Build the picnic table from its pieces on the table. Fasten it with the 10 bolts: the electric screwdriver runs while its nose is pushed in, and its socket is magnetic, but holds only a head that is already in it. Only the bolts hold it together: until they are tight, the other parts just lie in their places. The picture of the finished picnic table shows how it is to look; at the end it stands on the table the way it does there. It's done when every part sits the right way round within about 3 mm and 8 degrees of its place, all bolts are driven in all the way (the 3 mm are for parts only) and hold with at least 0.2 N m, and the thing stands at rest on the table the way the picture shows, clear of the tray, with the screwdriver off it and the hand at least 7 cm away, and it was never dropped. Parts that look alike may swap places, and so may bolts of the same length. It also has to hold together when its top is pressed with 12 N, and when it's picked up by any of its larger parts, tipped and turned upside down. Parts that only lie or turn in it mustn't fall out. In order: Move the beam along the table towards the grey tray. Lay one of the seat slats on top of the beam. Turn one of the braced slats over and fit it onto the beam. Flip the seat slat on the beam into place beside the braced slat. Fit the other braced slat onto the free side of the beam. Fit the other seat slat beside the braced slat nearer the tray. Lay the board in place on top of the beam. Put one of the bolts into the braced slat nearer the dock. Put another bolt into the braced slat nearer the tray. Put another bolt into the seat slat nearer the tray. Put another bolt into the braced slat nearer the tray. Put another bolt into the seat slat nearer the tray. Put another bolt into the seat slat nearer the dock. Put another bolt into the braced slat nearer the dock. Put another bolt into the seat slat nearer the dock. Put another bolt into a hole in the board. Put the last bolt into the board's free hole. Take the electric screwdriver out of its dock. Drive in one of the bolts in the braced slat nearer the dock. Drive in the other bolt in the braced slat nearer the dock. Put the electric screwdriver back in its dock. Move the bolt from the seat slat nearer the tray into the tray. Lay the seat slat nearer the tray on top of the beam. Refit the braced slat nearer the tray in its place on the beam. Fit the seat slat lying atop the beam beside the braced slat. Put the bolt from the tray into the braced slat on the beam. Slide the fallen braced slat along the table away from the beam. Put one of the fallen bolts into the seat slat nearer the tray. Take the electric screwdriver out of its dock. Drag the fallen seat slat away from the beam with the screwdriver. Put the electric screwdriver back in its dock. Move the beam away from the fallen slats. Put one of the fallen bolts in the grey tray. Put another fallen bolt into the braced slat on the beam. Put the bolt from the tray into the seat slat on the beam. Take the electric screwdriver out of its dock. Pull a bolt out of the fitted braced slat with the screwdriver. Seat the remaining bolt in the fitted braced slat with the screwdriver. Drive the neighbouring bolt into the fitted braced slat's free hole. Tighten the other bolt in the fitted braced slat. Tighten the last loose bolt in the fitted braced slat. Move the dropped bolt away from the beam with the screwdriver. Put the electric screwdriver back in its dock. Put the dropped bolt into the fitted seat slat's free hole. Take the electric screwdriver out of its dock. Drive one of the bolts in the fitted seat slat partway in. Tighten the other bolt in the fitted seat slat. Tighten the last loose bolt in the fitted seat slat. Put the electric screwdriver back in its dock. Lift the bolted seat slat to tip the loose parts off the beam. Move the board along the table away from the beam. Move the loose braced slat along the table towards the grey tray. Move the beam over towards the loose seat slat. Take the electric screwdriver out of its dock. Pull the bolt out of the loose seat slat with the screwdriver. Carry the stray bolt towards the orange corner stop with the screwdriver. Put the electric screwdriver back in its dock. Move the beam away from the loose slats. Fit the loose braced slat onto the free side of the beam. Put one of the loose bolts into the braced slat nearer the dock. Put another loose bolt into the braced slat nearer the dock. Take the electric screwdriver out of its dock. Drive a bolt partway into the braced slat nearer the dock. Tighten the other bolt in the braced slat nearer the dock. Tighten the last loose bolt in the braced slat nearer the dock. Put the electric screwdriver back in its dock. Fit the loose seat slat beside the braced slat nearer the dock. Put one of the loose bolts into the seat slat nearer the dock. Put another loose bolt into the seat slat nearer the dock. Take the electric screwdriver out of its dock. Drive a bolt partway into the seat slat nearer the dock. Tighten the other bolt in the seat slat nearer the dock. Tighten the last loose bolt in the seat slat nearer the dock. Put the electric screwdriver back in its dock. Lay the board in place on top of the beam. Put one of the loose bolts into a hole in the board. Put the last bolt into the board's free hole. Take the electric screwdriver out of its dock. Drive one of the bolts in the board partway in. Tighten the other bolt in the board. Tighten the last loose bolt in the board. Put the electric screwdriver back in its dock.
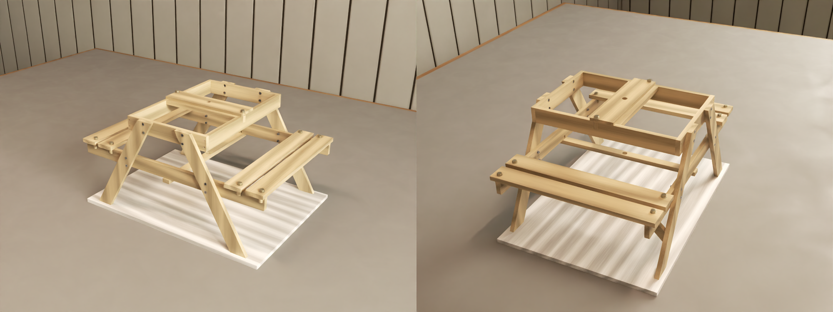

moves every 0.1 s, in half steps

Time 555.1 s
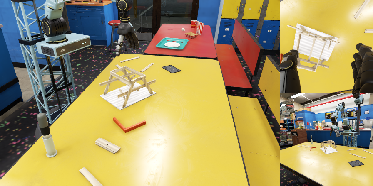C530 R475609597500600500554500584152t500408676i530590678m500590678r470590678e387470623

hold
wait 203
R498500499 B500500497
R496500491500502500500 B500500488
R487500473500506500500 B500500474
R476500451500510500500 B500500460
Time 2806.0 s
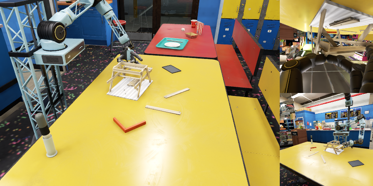C530 R472649635500519402600501500000t500487658i530611668m500509660r470610668e408539713

R500502500506500501500
hold
hold
R500500500
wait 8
R500502500
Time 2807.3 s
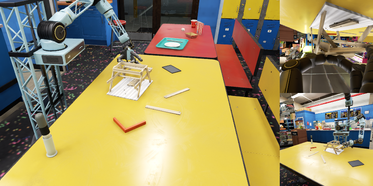C530 R472649635499522402600501500000t500487658i530611668m500509660r470610668e409538712

R499504497
hold
hold
R500500500
hold
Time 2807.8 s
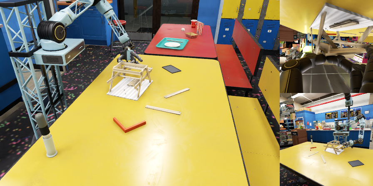C530 R472650635499522402600501500000t500487658i530611668m500509660r470610668e409538712

hold
R500500500
hold
hold
hold
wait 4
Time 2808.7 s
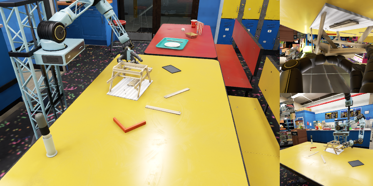C530 R472650635499522402600501500000t500487658i530611668m500509660r470610668e409538712

hold
R500498500
R500494500
R498492499
R499490497
R504488500503500499500
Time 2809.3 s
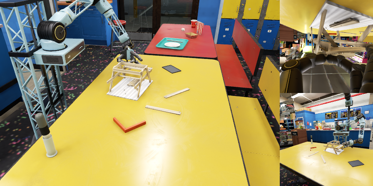C530 R472648635499522402600501500000t500487658i530611668m500509660r470610668e408537712

R513486505505500498500
R526488511510500498500
R546496520516500500500
R563504527523500499500
R575512529528500499500
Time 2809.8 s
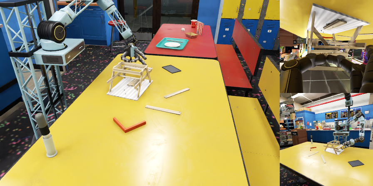C530 R482647640500534406600500500000t500487658i530611668m500509660r470610668e413531707

R582518533530500498500
R586518535531502496500
R586516535533500497500
R582516533533500497500
R583518531533500497500
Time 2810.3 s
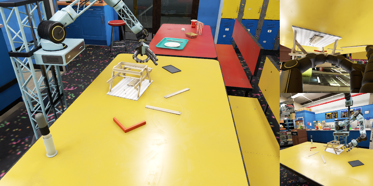C530 R504652649499559419600499499000t500487658i530611668m500509660r470610668e426527695

R582520533533500497500
R584518534533500497500
R581516534533500497500
R581518534533500497500
R584520534533500497500
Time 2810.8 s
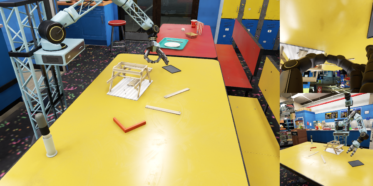C530 R527657659500579439600498497000t500487658i530611668m500509660r470610668e441528681

R584520534534500496500
R582522533534500496500
R583520531533500497500
R586522530533500497500
R582524528533500497500
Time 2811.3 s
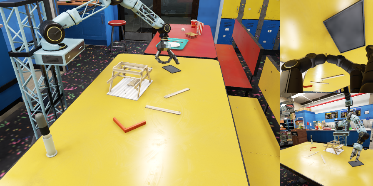C530 R547663668501592462600498496000t500487658i530611668m500509660r470610668e456536666

R573524528530500495500
R560526523525500495500
R541530517519500499500
R524528511512500499500
R511522506
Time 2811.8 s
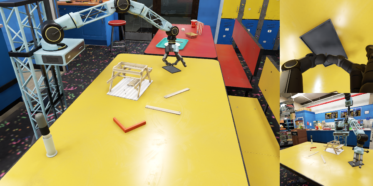C530 R564670675502598483600497496000t500487658i530611668m500509660r470610668e465547657

R502514501
hold
R498502499501500498500
hold
hold
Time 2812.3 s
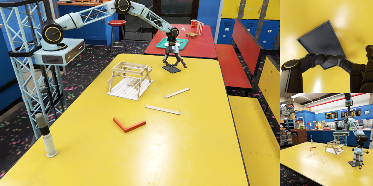C530 R564672675503599484600496496000t500487658i530611668m500509660r470610668e465548657

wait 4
R500500500
R500506500i500501499r500501500
R500512500t500501499i500502499m500498499r500502499
R500518500i500503498r500503498
R500520500i500504498r500503497
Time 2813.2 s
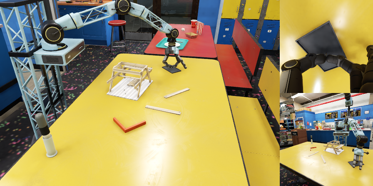C530 R564674675503599483600496496000t500487658i530613666m500509660r470612667e466550657

R500516500i500503498r500504497
R500510500m500499499
Rt500501500i500498501r500500501
R498502499t500499500i500499500m500501500r500497502
Ri500493504
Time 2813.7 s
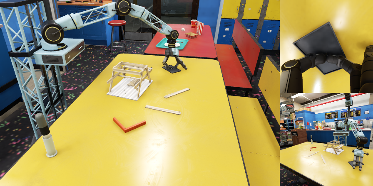C530 R564677675503599484600496496000t500487658i530613667m500509660r470615665e466551657

Rt500498500i500501499m500501500
Rt500498500m500502500
hold
Rt500499500i500503497
Rt500501500
Rt500501500i500503497
Ri500503496
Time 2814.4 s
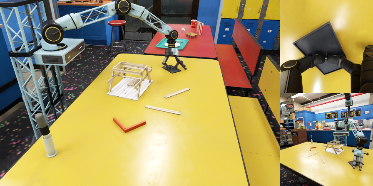C530 R564677675504599484600495496003t500485658i530612668m500512660r470613666e466551657

R499494497
R500486496i500502496
R502474492i500503497m500501500r500502499
R501466489i500506496r500507495
R499470488i500507496r500509494
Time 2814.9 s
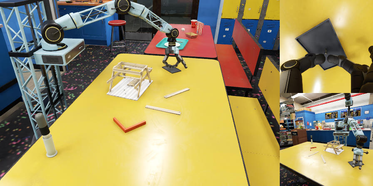C530 R565672674503599484600496496004t500485658i530616663m500512660r470615664e466547656

R498480487i500506496r500508494
Ri500504497r500505496
Ri500503498r500503498
hold
R500498500i500501499
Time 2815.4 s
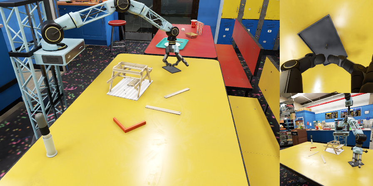C530 R564670672503599484600496496004t500485658i530625657m500512660r470623658e465545655

hold
Rr500501499
Ri500504496
Ri500503497
hold
Ri500503497
Ri500503497
hold
Ri500503497
Ri500503497
Ri500503497
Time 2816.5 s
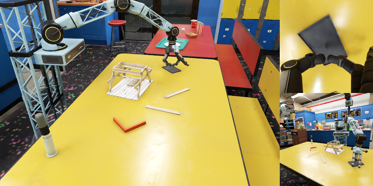C530 R564669672503599483600496496004t500485658i530618663m500512660r470625657e465545655

Ri500503497
Ri500503497
hold
Ri500505496
Ri500506495
hold
Ri500505496
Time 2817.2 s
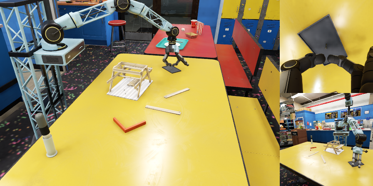C530 R564669672503599484600496496004t500485658i530618663m500512660r470625657e465545655

Ri500505496
Ri500505496
Ri500503497
hold
Ri500502498
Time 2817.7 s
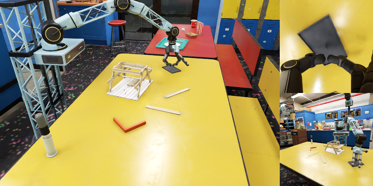C530 R564669672503599484600496496004t500485658i530623658m500512660r470625657e465545655

hold
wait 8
R500496500500502500500
R499494502
R501496503500504500500
R501498503500504500500
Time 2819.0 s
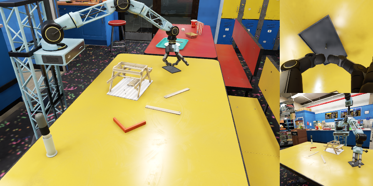C530 R564669672503599484600496495004t500485658i530625657m500512660r470625657e465545655

R499500502500504500500
R499502502
R499504502500502500500
R500506500
hold
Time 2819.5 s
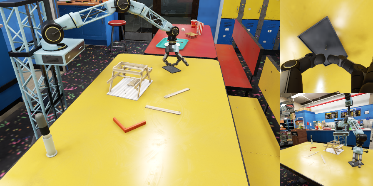C530 R564670673502599483600496491004t500485658i530625657m500512660r470625657e465546656

hold
hold
R500500500
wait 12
R500502500
R500510504
R500520509500498500500
R502528510
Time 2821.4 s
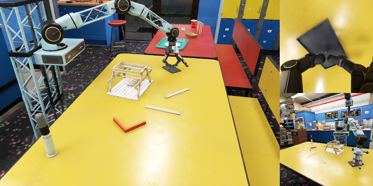C530 R564673674502599483600496492004t500485658i530625657m500512660r470625657e466548656

R502530505
R502524501
R500514500
R498506499
hold
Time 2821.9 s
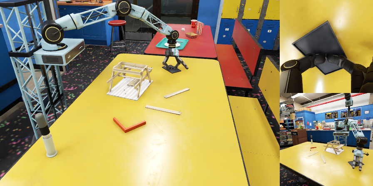C530 R565677675502599483600496492004t500486658i530625657m500512660r470625657e467552657

Rt500499500
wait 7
Rt500499501
R501498498
hold
hold
R498500499
Rt500500499
hold
hold
R500500500
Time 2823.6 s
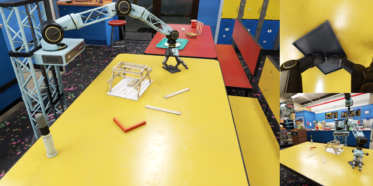C530 R564677675502599483600496492004t500485657i530625657m500512660r470625657e466552657

hold
R500500500t500500501
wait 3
Rt500502500m500498500
Rt500505500m500495500
Rm500495500
Rt500505500m500496500
Rt500500499i500499501m500498498r500499501
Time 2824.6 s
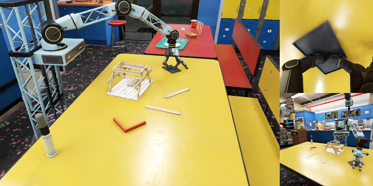C530 R564677675503599483600496492000t500488659i530625657m500510661r470625657e466552657

Ri500497503r500497503
Ri500496503r500496503
R500496500m500499499r500496503
R499490502
R499484502i500499501m500499500r500499501
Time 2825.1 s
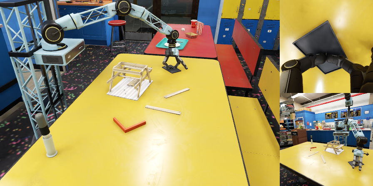C530 R565677675502599483600496492000t500487658i530620660m500510660r470620660e466551657

R498480499
R501480498
R500480500
R500488500
hold
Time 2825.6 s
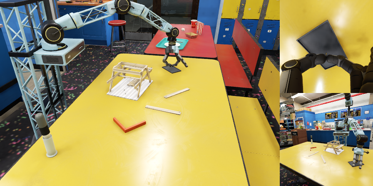C530 R564672675503599483600496492000t500487658i530620661m500510660r470620661e465548657

hold
hold
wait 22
R498498499t500501499i500499501m500498499r500499501
R495492497499500502500i500497503r500497503
R487484495496500503500t500502499i500495504m500497499r500495504
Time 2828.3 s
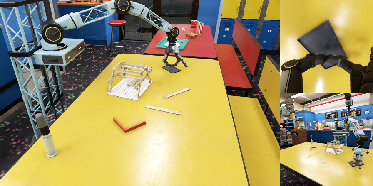C530 R564671675502599483600497492000t500487658i530619662m500510660r470619662e465548657

R470476488488500505500i500497502r500496503
R451472481482500508500r500499501
R435472474477502513500i500498501r500498501
R422474467472502514500i500496503
R414476465467502514500r500499500
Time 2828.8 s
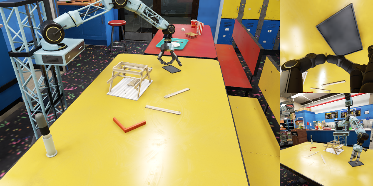C530 R550664668494594467600503491000t500487658i530614666m500509660r470613666e459539663

R411476466466502513500i500497502r500497502
R411474466465500511500
R411472464465500511500
R409474463463500510500
R411478464462498507500
